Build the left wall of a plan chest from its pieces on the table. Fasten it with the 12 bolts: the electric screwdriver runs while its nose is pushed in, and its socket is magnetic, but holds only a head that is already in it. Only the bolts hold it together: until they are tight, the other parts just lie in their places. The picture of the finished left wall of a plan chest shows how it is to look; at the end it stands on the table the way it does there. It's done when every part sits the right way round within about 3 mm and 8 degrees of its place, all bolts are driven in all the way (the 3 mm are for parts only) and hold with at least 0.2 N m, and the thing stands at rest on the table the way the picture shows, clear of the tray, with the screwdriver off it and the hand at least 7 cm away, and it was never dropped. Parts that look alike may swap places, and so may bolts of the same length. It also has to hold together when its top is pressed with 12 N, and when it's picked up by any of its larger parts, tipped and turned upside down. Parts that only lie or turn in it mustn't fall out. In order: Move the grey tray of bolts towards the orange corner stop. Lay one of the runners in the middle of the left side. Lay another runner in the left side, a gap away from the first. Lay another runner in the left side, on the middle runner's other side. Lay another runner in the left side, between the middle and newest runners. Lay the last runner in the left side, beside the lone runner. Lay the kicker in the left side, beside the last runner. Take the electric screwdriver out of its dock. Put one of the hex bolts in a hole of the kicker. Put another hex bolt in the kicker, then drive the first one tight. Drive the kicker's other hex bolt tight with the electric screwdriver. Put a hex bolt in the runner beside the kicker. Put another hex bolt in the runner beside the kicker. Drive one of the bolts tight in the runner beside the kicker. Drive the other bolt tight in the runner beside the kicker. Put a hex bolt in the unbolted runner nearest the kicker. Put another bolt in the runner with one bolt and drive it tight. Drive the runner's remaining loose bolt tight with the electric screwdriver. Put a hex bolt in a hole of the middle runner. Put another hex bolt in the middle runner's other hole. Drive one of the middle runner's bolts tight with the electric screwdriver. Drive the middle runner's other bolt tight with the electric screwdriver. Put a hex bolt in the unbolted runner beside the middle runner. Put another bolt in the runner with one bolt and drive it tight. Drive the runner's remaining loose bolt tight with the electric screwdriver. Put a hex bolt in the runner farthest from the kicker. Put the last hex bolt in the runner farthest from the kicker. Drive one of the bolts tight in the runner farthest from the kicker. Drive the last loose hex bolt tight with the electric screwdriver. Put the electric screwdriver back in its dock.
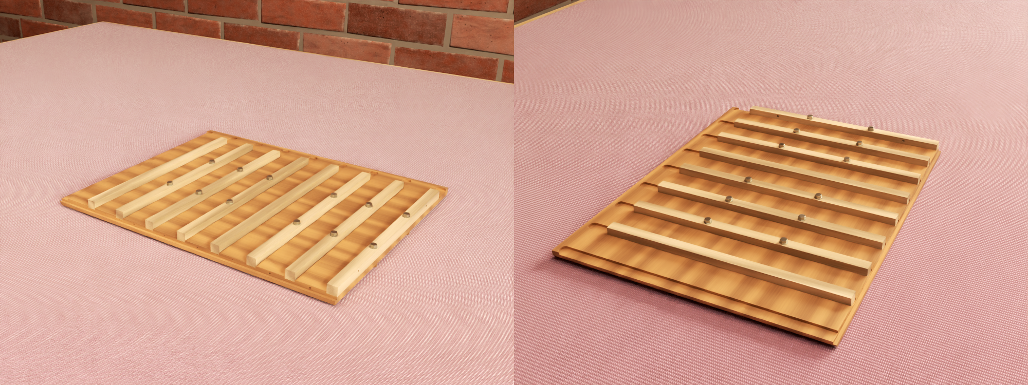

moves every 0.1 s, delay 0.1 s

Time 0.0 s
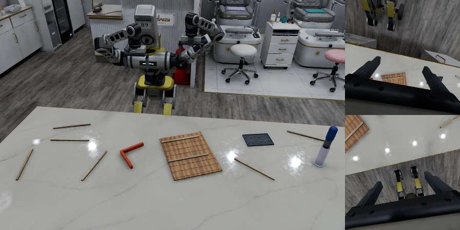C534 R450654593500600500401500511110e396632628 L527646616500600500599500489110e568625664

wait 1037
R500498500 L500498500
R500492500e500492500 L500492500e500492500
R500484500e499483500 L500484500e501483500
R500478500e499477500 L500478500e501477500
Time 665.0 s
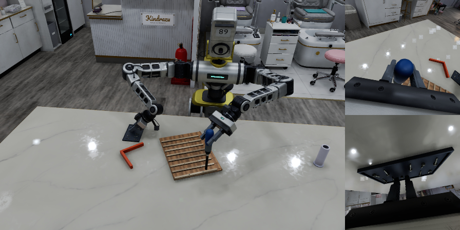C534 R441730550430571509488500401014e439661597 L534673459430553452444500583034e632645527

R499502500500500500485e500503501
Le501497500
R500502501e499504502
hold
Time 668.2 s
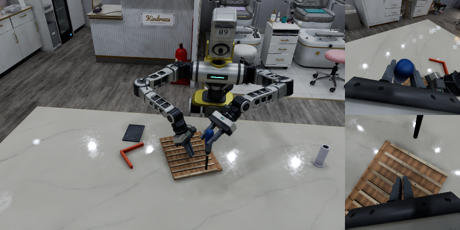C534 R529720484543585471447498415006e463668558 L534673459430553452444500583034e632645526

R516507486499501492500
R509508492499501496500
R503508498
R500506500
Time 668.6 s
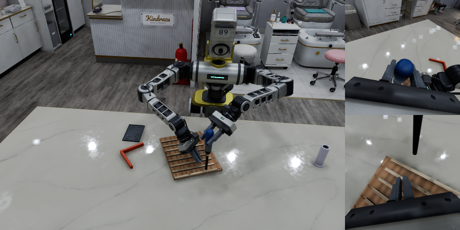C534 R535722479551580469446502416006e466672555 L534673459430553452444500583034e632645526

R500504500
hold
hold
hold
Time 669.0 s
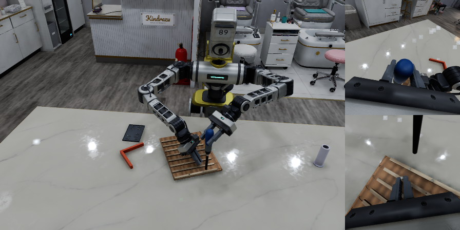C534 R535724479551580469446502416006e466673555 L534673459430553452444500583034e632645526

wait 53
R499501500
R499502500
R498503500
R499503501
R500502501
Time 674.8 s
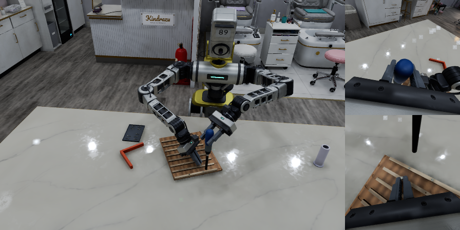C534 R534725479551580469446502416006e466673556 L534673459430553452444500583034e632645526

R500502500
hold
R500501500
R500502501
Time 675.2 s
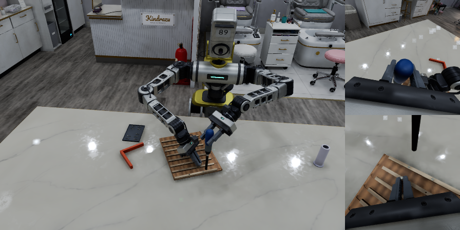C534 R534726479551580469446502416006e466673556 L534673459430553452444500583034e632645526

hold
hold
R500500500
hold
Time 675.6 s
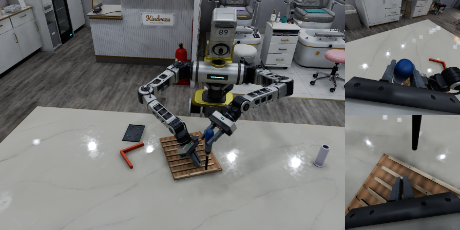C534 R534726479551580469446502416006e466674556 L534673459430553452444500583034e632645526

hold
hold
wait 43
R500501500497500501500
R501501500494500503500
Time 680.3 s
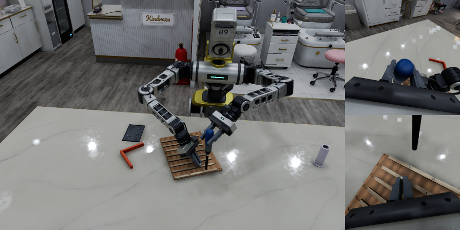C534 R534727479551580467446500416006e465674556 L534673459430553452444500583034e632645526

hold
R501500501498500501514
R500500501499500500508
hold
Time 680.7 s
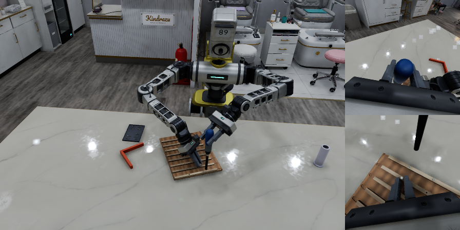C534 R535727479549579464446495416014e465673556 L534673459430553452444500583034e632645526

hold
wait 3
R500498500
R499496501
R497491503501500501500
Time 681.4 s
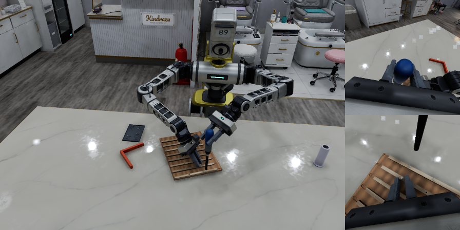C534 R534726479549579464446495416014e464673557 L534673459430553452444500583034e632645526

R494486505501499502500
R488483509501499505500
R480483514501499509500
R472486519503498513500
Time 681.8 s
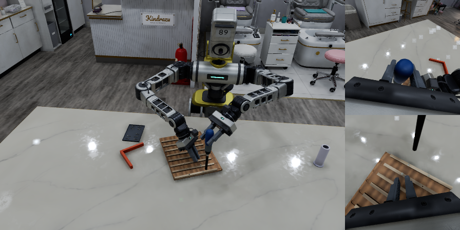C534 R529719483543583465447492416014e461667559 L534673459430553452444500583034e632645526

R467490524504497517500e488477511
R462493529505497520500
R457495532506497522500
R454497532507496522500
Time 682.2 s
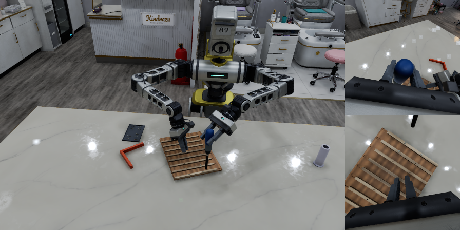C534 R512716495519594473454484413014e455658565 L534673459430553452444500583034e632644526

R454497531507496522500
R455500532508496522500
R455502532509496522500
R453504532510496522500e494491513
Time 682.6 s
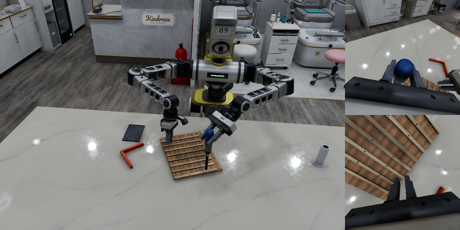C534 R495715507492598482464480409014e452655570 L534673459430553452444500583034e632644526

R452505532510496522500
R453504532511496521500
R454503532511497521500
R455505531512497521500
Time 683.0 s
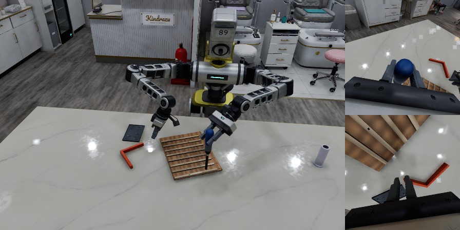C534 R472717522459591496477485404014e447653578 L534672459430553452444500583034e632645527

R457505528512497520500
R461506525511497518500e496501506
R466509522510498515500
R474512517508499511500
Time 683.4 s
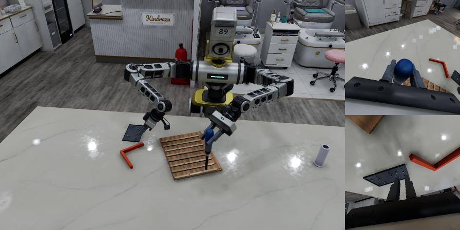C534 R454720533436577507483496402014e445654581 L534672459430553452444500583034e632644526

R482514512506499508500
R491512507503499505500
R497510503501500502500
R499507501
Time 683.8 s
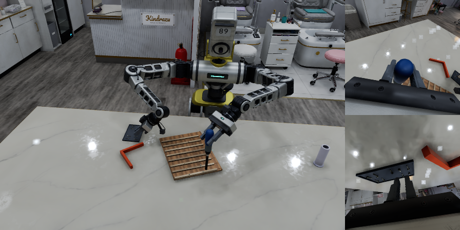C534 R449725537430571511484500401014e445657581 L534673459430553452444500583034e632644526

R500504501
R500502501
hold
hold
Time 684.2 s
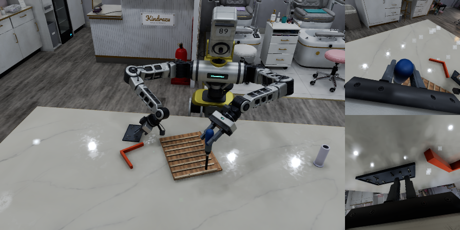C534 R449726537430571511484500401014e445657581 L534673459430553452444500583034e632644526

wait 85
R501503500500499500500
R501506500500498500500
R501506501
R501505501
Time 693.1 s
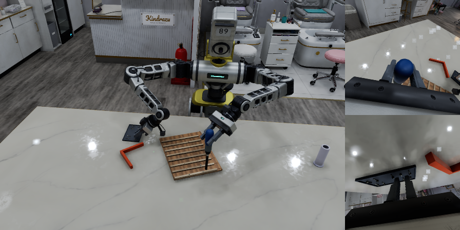C534 R450728537430571510486500401014e445658581 L534673459430553452444500583034e632644526

R500505501
R500504501
R500503501
R500501500500499500486
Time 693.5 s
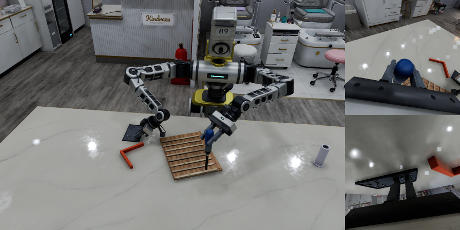C534 R450730537430571510486500401014e445659580 L534673459430553452444500583034e632644526

hold
hold
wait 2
R500498500
R500496500
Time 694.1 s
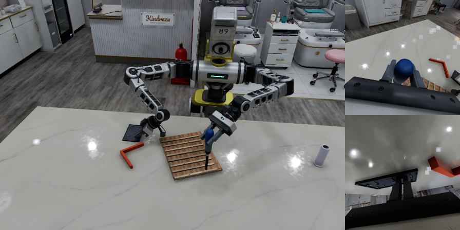C534 R450730537430571509487500401006e445659580 L534673459430553452444500583034e632644526

R501490500501499500500
R502485499502498500500
R504483496504494498500
R506484494507490497500
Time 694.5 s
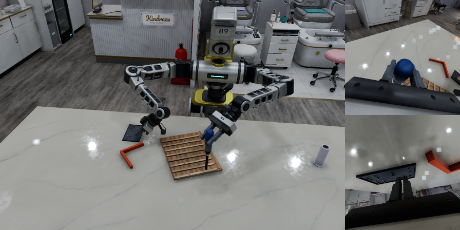C534 R451724537430571509491503400006e445657582 L534673459430553452444500583034e632644526

R509487491510485496500e503489498
R512491489513480495500
R514494488515476495500
R516497487516474495500
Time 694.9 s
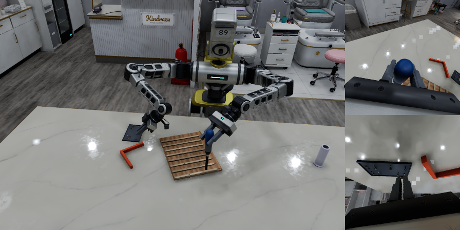C534 R456720532434575503520522405006e446653580 L534673459430553452444500583034e632645527

R517500486515473495500
R516501486515472495500
R517500486515471496500e505493492
R517500486515472497500
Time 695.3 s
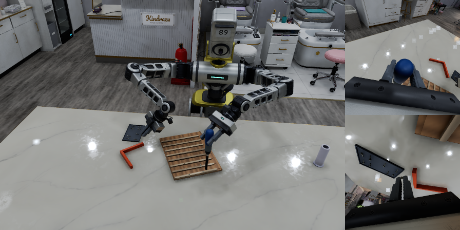C534 R463720526439579494558539429006e448650577 L534673459430553452444500583034e632645526

R516501486514472497500
R515501486513471498500
R516500485513470499500
R516500486512470499500e506493494
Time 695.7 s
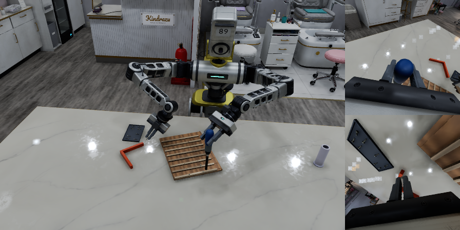C534 R470720520446583486582549470006e451649573 L534673459430553452444500583034e632644526

R516499486512471500500
R516498486511470500500
R516499485511470501500
R516499486510470502500
